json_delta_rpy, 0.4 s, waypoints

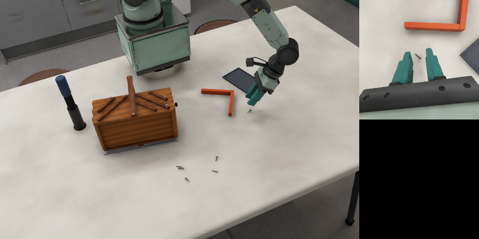R 436 216 58, -16 -45 -88, -94 34 -1, 28. Camera 1240 -337 920, -67 22 -70, 39 92 -8

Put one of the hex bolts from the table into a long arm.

{"arm": {"position": {"x": 0.8, "y": -0.6, "z": -1.0}, "rotation": {"roll": -16.3, "pitch": 5.8, "yaw": 24.3}}}
